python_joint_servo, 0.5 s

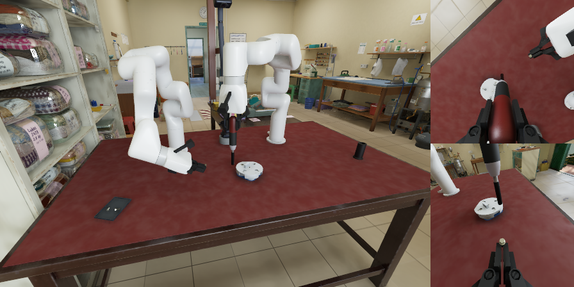R joints -35 19 20 132 58 70 -138, 463 -245 105, 0 89 -45, 99 -7 -14, 3. L joints 37 25 13 74 -5 82 13, 467 -104 288, -1 1 -100, -60 -80 0, 30. Camera 1170 -324 527, -89 19 -41, 21 98 -2
right.servo_j([-0.615, 0.327, 0.347, 2.307, 1.020, 1.222, -2.415])
right.gripper.move(0.003)
left.servo_j([0.654, 0.444, 0.226, 1.287, -0.095, 1.432, 0.225])
left.gripper.move(0.030)

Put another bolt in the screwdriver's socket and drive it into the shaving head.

right.servo_j([-0.496, 0.369, 0.463, 2.374, 1.215, 1.034, -2.609])
right.gripper.move(0.000)
left.servo_j([0.654, 0.443, 0.226, 1.285, -0.095, 1.434, 0.225])
left.gripper.move(0.000)
